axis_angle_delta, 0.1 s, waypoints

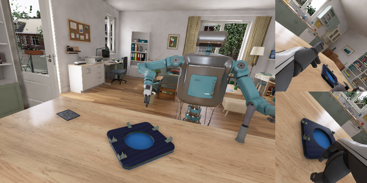R 480 -374 123, 0 0 -100, 100 9 0, 21, tips 15 22 124, 15 72 125, 6 43 74. L 531 268 217, -16 -99 0, -99 16 3, 0, tips 64 -96 79, 23 -80 105, 5 -84 111. Base. Camera 1351 -184 497, -91 -28 -30, -31 95 7

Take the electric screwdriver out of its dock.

right position: 0.0 0.1 0.0; thumb: 0.0 0.0 0.0; middle: 0.0 0.0 -0.1
left position: -0.5 -1.3 0.0; thumb: 0.0 0.0 0.0; index: 0.0 0.0 0.0; middle: 0.1 0.0 0.0
base: 0.0 0.0 0.0
